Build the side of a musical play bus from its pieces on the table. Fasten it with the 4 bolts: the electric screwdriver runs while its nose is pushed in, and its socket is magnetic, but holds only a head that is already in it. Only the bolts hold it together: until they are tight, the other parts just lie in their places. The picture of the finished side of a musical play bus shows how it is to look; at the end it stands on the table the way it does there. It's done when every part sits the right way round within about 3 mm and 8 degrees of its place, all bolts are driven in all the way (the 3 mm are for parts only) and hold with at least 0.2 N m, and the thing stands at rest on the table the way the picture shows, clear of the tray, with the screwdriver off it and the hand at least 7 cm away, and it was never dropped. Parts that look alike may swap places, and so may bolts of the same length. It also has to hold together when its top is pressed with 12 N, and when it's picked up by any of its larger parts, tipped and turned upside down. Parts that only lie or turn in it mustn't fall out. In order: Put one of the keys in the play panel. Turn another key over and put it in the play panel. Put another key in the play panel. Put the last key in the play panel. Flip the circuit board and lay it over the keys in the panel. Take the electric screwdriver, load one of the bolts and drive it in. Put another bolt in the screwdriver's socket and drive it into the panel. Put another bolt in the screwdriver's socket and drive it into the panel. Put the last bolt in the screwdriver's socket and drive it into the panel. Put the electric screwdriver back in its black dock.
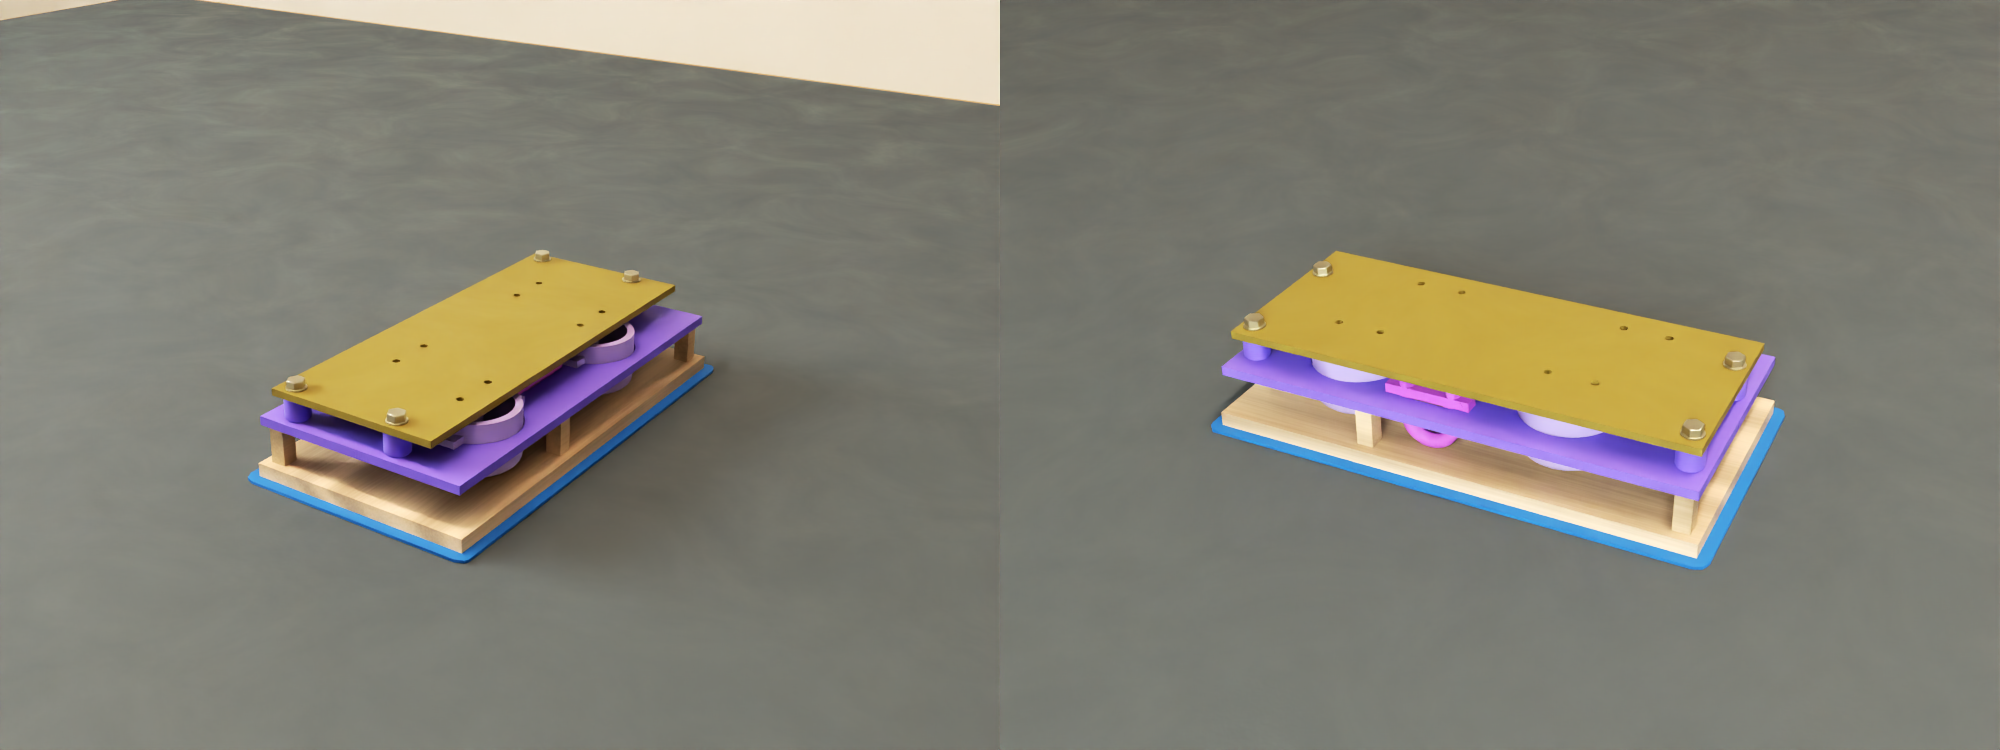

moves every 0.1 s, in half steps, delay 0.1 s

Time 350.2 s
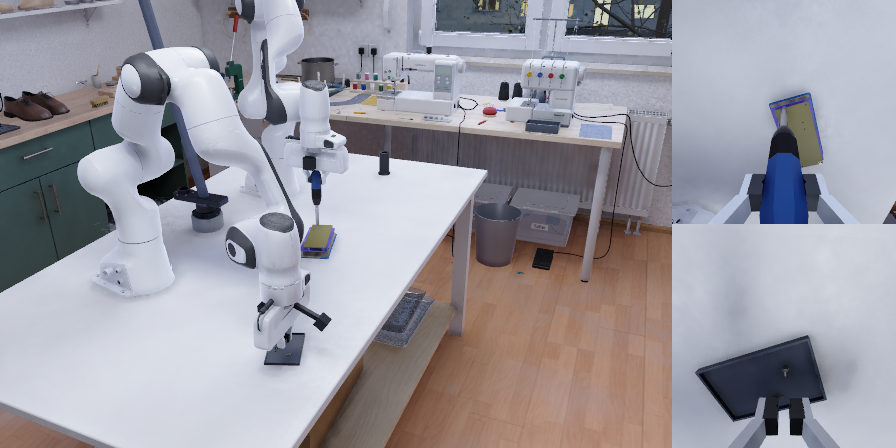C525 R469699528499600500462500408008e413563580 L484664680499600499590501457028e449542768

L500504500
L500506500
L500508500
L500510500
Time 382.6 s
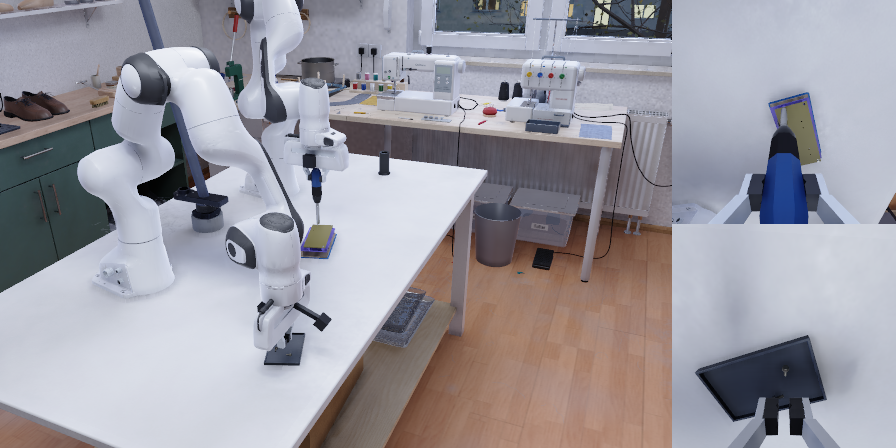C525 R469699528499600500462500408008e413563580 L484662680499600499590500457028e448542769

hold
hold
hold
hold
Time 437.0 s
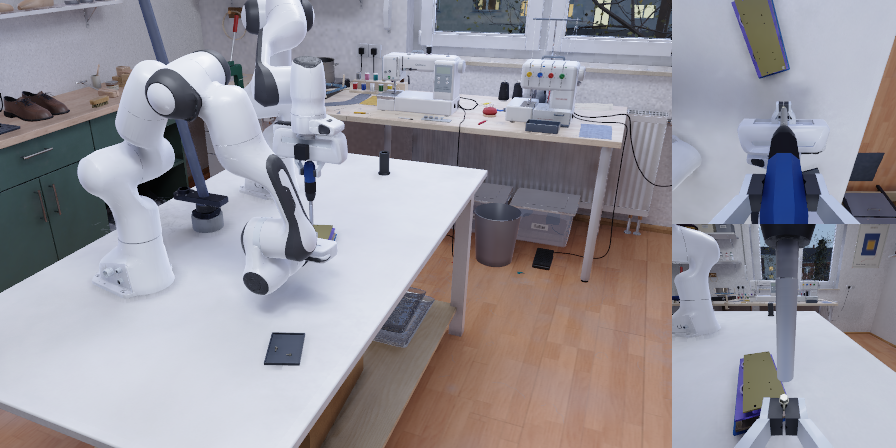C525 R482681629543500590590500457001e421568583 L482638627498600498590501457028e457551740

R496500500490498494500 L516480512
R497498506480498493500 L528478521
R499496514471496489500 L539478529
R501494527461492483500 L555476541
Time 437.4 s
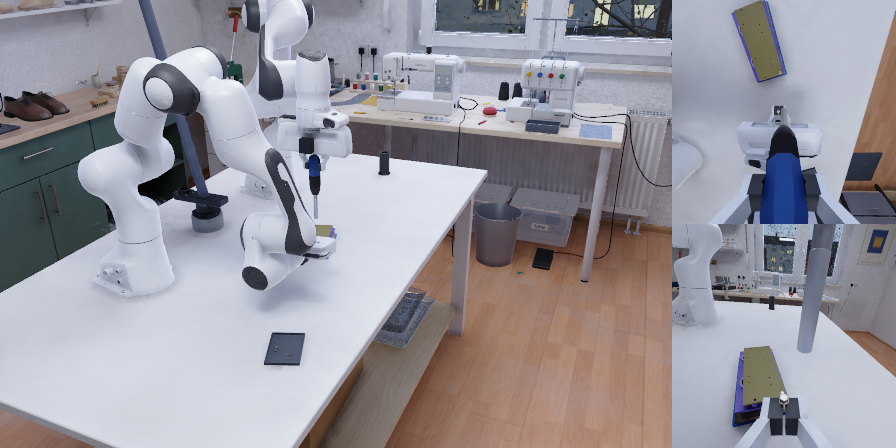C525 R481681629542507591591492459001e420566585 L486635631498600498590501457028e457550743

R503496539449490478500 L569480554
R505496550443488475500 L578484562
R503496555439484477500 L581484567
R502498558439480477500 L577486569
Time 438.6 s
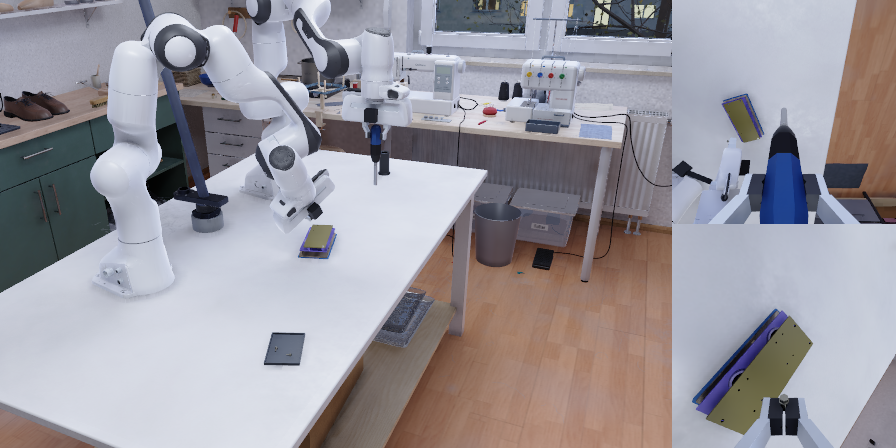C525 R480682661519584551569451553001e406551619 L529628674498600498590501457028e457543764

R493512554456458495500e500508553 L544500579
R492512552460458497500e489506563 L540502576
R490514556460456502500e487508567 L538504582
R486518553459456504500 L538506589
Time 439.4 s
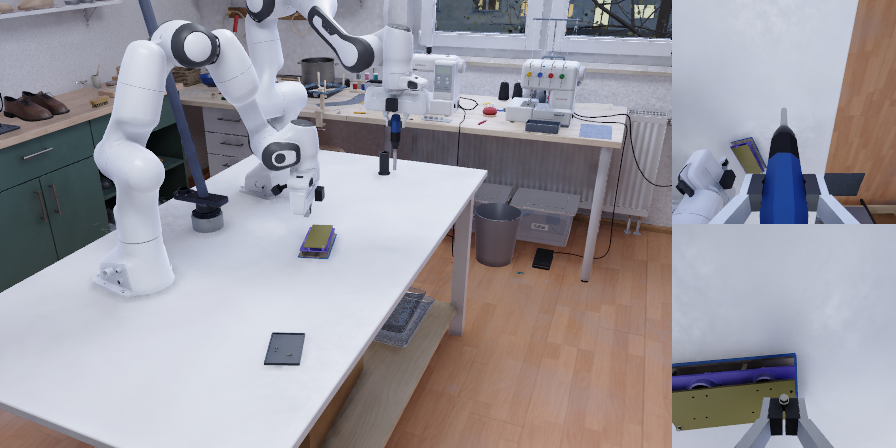C525 R476690680500600504520496598001e406556640 L546630712498600497590500457028e452542777

R498522508494494501500 L519516592
R499520503 L513514582
R498514501500498500500 L509510566e493502524
R500510500 L508508551
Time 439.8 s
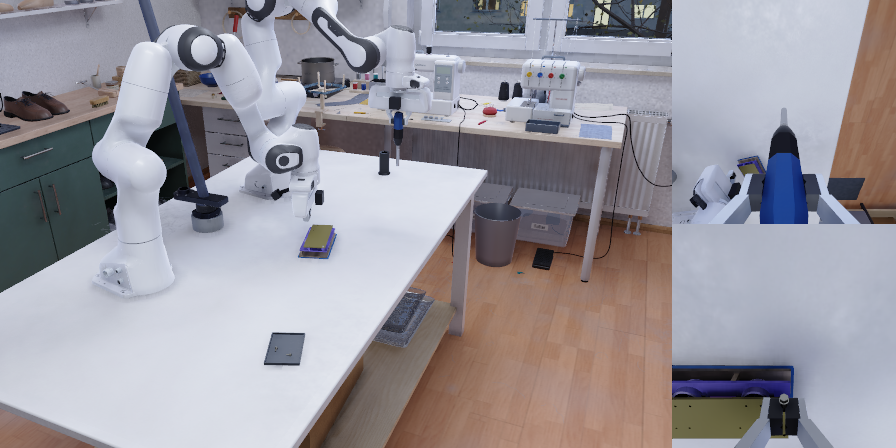C525 R475694682499600499516501599001e408559644 L550634731498600497590500457028e449542782

L504506537
L503502521
R500498500 L500500509
hold
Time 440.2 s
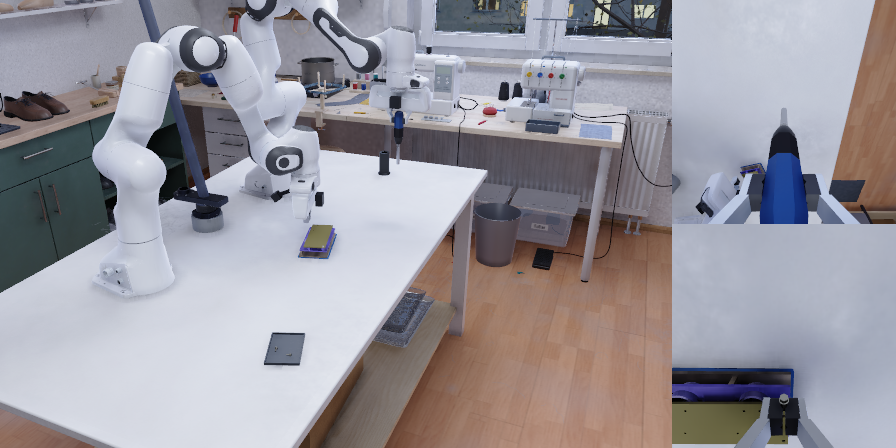C525 R476695682499600499515501599001e409559645 L551635737498600497590500457028e448542785

hold
L500498500
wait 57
R500502500
R500504500
R500510500
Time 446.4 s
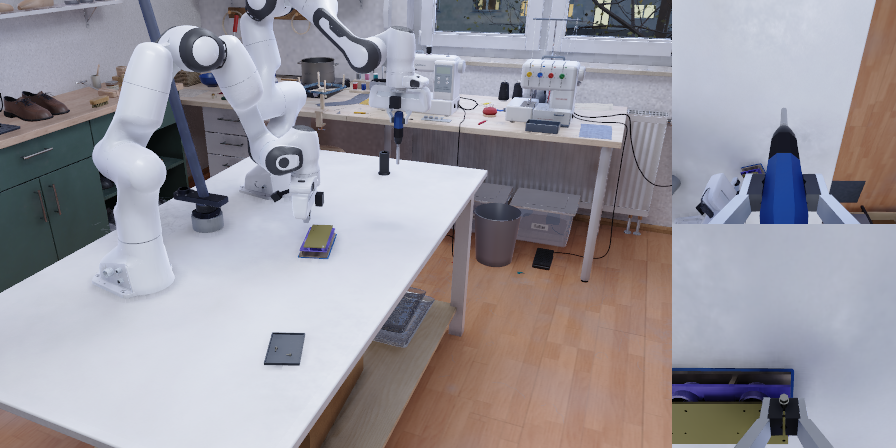C525 R475695682499600499516501599001e409559645 L550635737498600498590500457028e448542785

R500516500
R498520501
R500516500
R503512501
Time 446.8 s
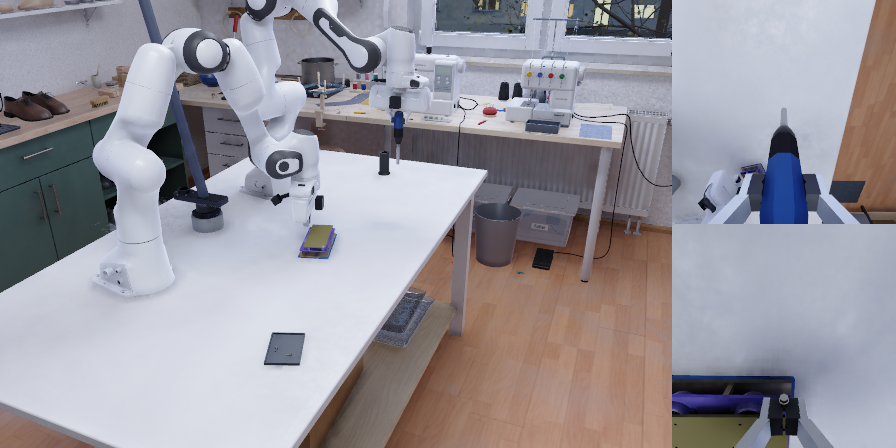C525 R475699682499600499515501599001e410561646 L550635737498600498590500457028e448542785

R506506499
R506502499
hold
R502500499
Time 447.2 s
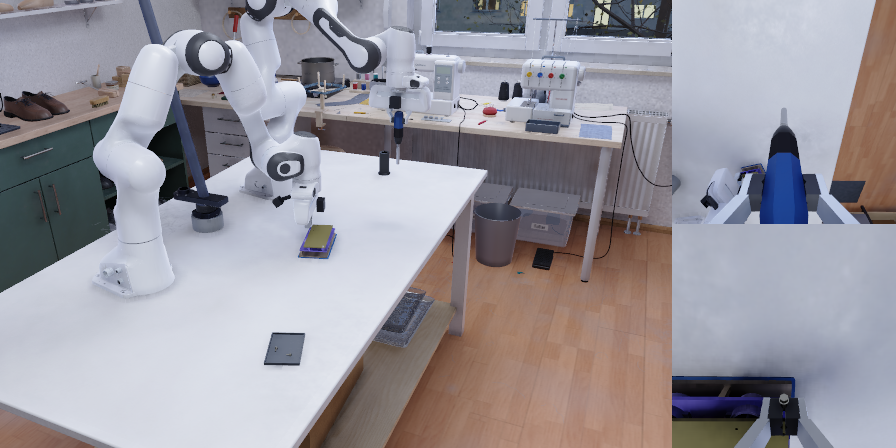C525 R477700682499600500516501599001e412562647 L550635737498600498590500457028e448542785

hold
R502500499
hold
R503500501
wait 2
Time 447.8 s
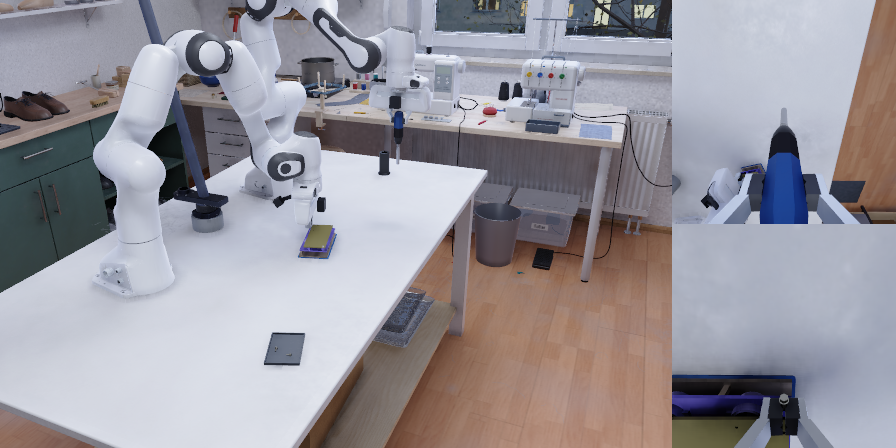C525 R477700682499600500516501599001e412562647 L550635737498600498590500457028e448542785

hold
hold
hold
R502498499
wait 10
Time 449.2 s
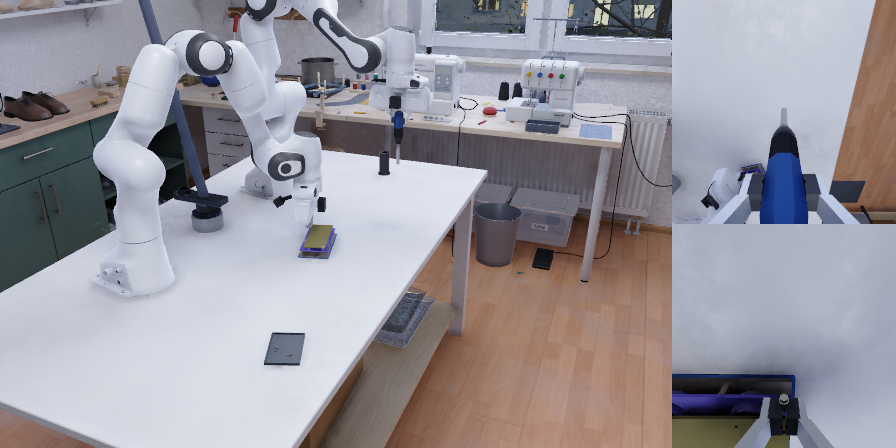C525 R477700682499600500515501599001e412562647 L550635737498600498590500457028e448542785

hold
hold
hold
hold
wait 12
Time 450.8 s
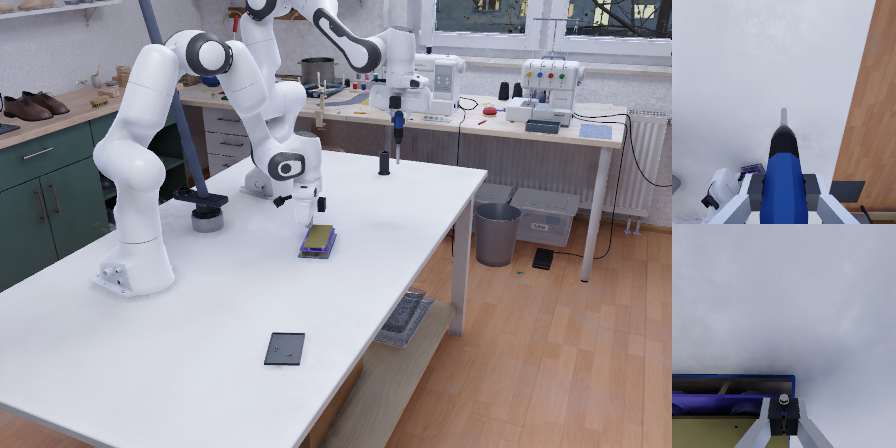C525 R477700682499600500515501599001e412562647 L550635737498600498590500457028e448542785

hold
hold
hold
hold
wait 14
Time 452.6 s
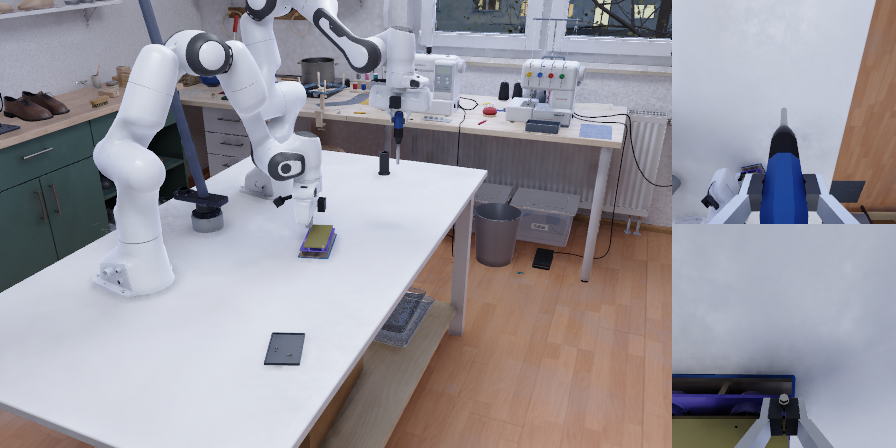C525 R477700682499600500515501599001e412562647 L550635737498600498590500457028e448542785

hold
hold
hold
hold
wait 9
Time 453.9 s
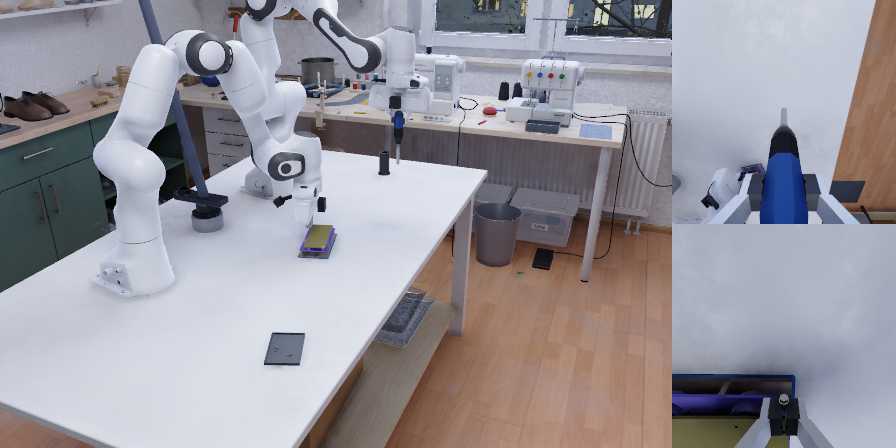C525 R477700682499600500515501599001e412562647 L550635737498600498590500457028e448542785

hold
hold
hold
R502500499
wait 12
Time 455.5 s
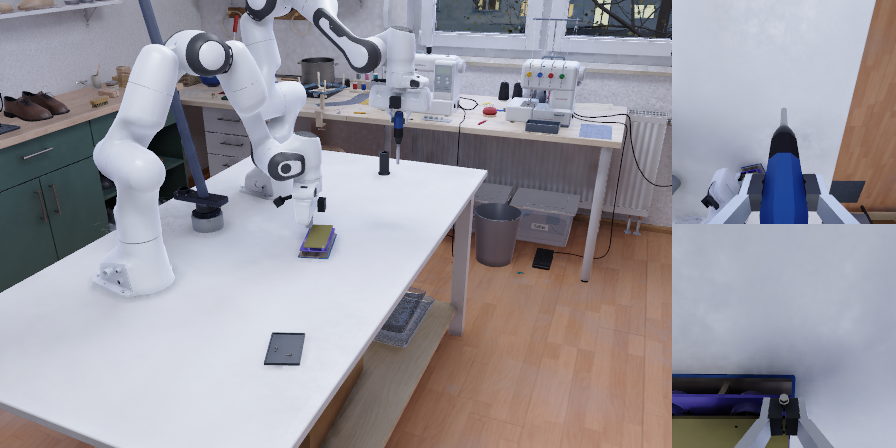C525 R477700682499600500515501599001e412562647 L550635737498600498590500457028e448542785

hold
hold
hold
hold
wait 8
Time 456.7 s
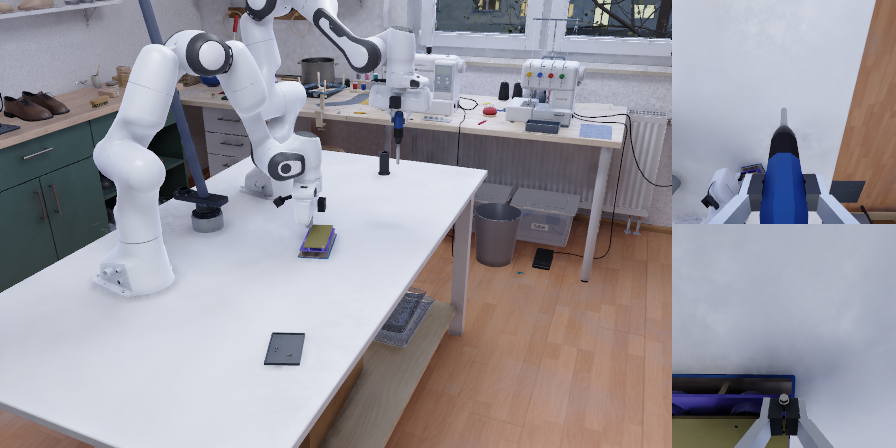C525 R477700682499600500515501599001e412562647 L550635737498600498590500457028e448542785

hold
hold
hold
hold
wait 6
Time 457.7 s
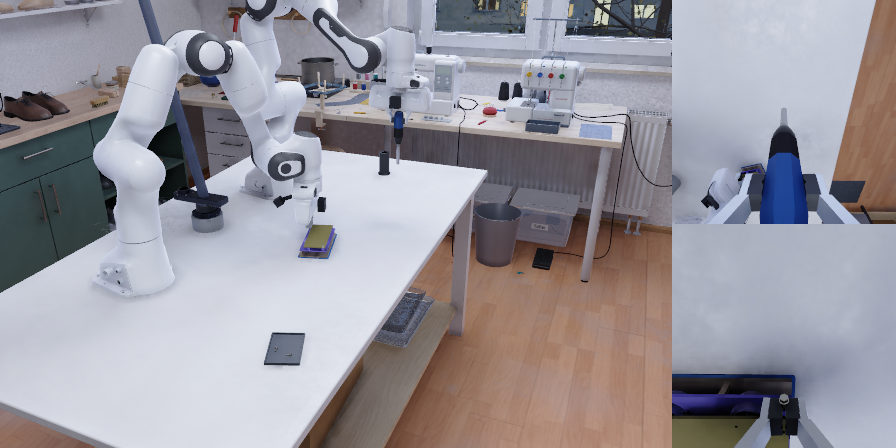C525 R477700682499600500515501599001e412562647 L550635737498600498590500457028e448542785

hold
hold
hold
hold
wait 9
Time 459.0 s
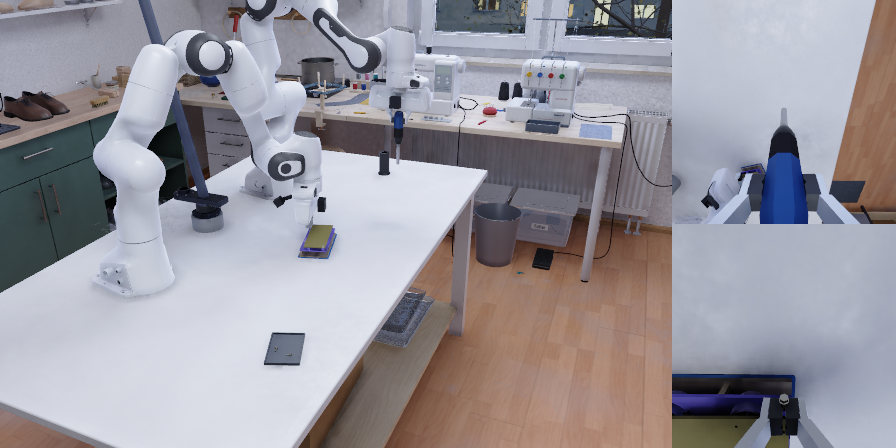C525 R477700682499600500515501599001e412562647 L550635737498600498590500457028e448542785

hold
hold
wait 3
R503500498
hold
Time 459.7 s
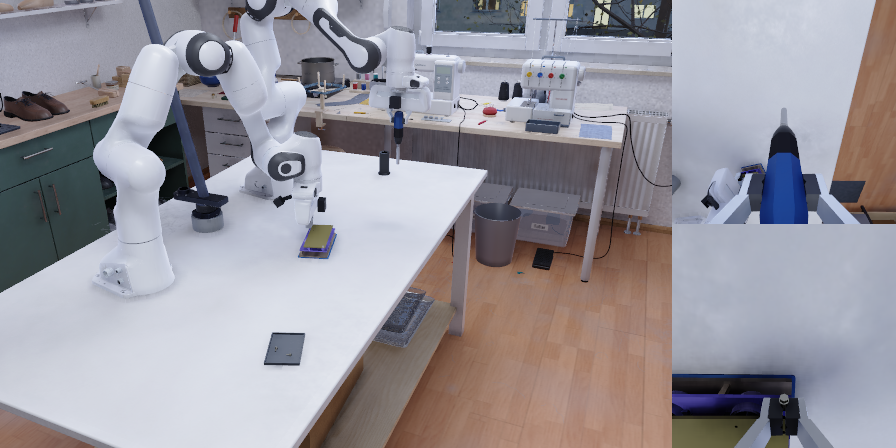C525 R477700682499600500515501599001e412562647 L550635737498600498590500457028e448542785

hold
hold
hold
hold
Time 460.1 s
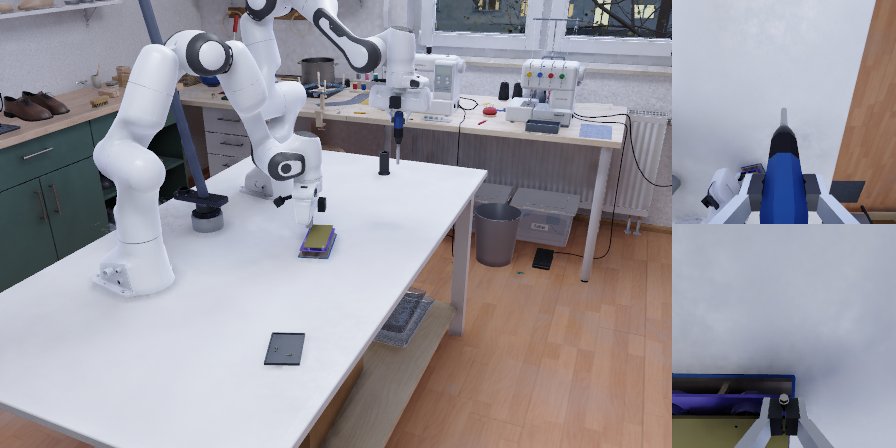C525 R477700682499600500515501599001e412562647 L550635737498600498590500457028e448542785

hold
R503500498
hold
hold
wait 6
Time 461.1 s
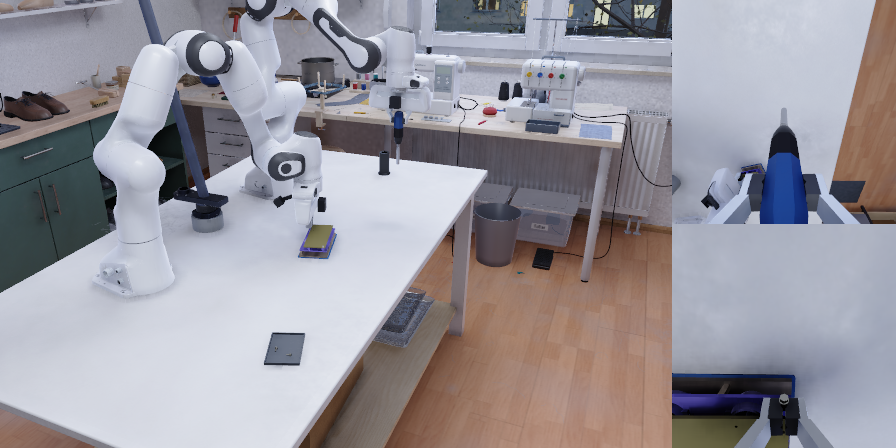C525 R477700682499600500515501599001e412562647 L550635737498600498590500457028e448542785

hold
hold
hold
hold
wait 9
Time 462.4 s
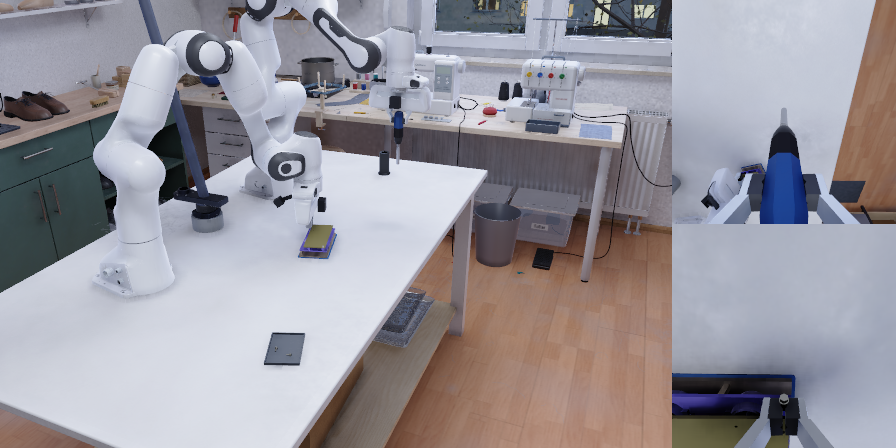C525 R477700682499600500515501599001e412562647 L550635737498600498590500457028e448542785

hold
hold
hold
hold
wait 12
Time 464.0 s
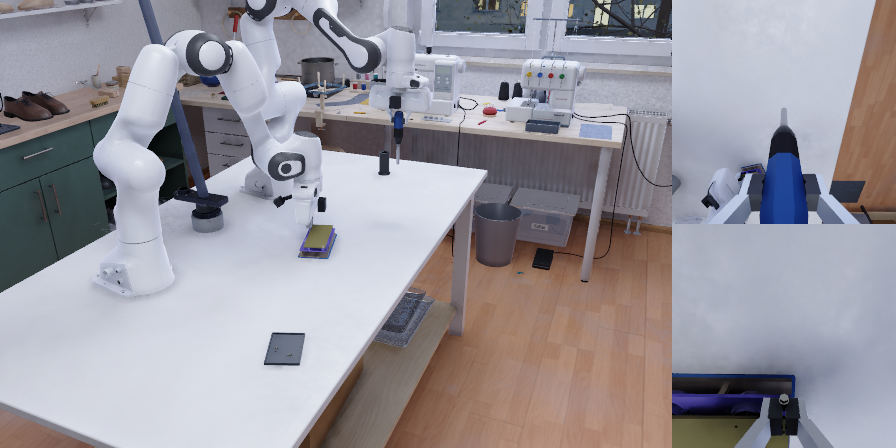C525 R477700682499600500515501599001e412562647 L550635737498600498590500457028e448542785

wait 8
R505500497
hold
hold
hold
hold
hold
hold
hold
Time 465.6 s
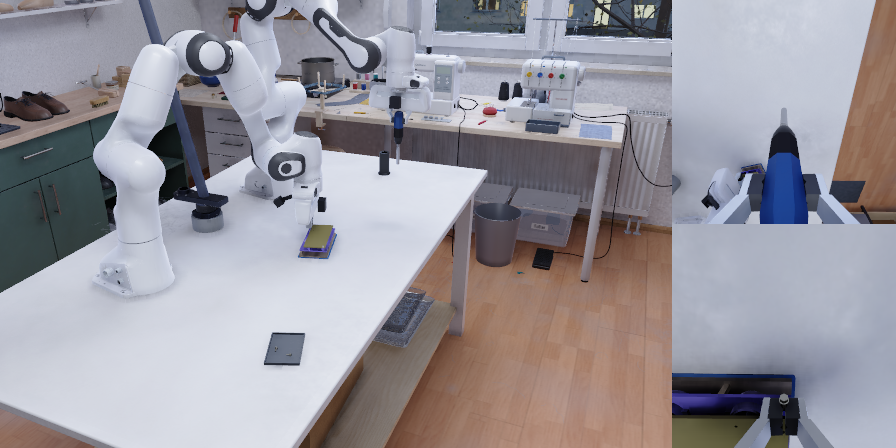C525 R477700682499600500515501599001e412562646 L550635737498600498590500457028e448542785

hold
hold
hold
hold
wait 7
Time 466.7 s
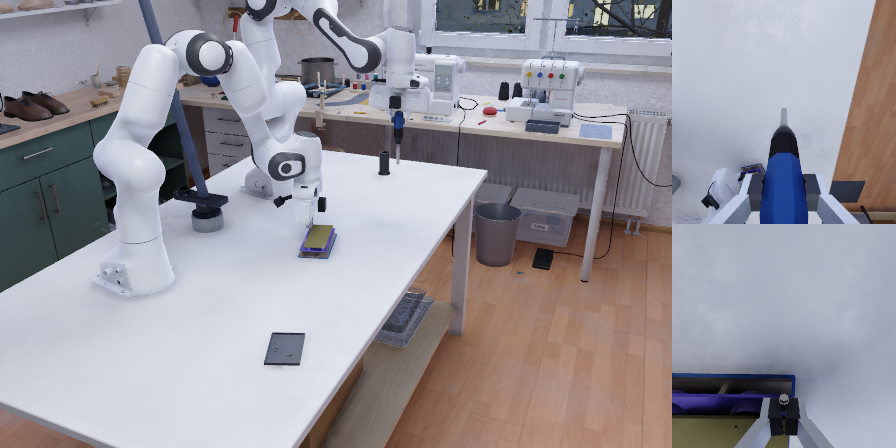C525 R477700682499600500515501599001e412562646 L550635737498600498590500457028e448542785

hold
hold
hold
hold
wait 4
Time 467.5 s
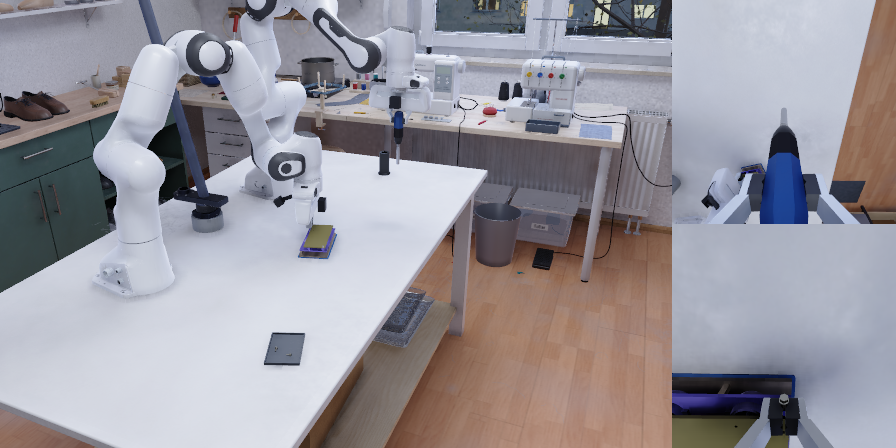C525 R477700682499600500515501599001e412562646 L550635737498600498590500457028e448542785

hold
hold
hold
hold
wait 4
